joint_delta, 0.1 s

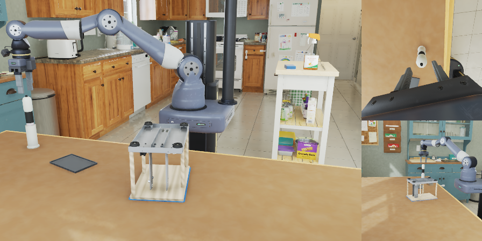R joints 61 64 25 0 90 18, 373 -574 242, 0 -1 -100, -98 -19 0, 54. Torso joints 512. Base. Camera 1422 394 484, -92 -29 -28, -30 95 0

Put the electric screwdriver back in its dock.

R500499467500536500500 B500500500
